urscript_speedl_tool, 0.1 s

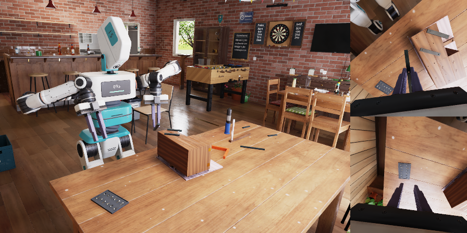R -326 427 1019, 33 90 -27, 65 0 76, 36. L -89 442 1262, 4 99 -15, 97 0 24, 13. Base. Camera 1457, 1 30 96, 100 -4 0

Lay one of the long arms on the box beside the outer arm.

speedl(in_tool([0.000, 0.000, 0.000, 0.00, 0.00, 0.00]), a=5) # right
rq_move(183) # right
speedl(in_tool([0.046, 0.059, -0.029, -0.17, 0.08, 1.16]), a=5) # left
rq_move(242) # left
set_base([0.000, 0.000, 0.00])
